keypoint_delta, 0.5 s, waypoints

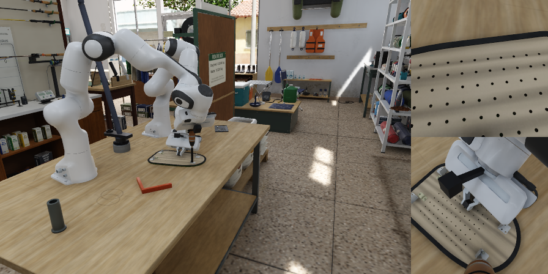R -76 414 1347, -26 80 54, 92 2 40, 33. L -157 581 1452, -29 69 -66, -92 0 40, 0. Camera 605, -1 32 95, 100 2 0

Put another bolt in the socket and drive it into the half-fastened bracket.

R500504500510502504492501496 L500505500500500500500500500
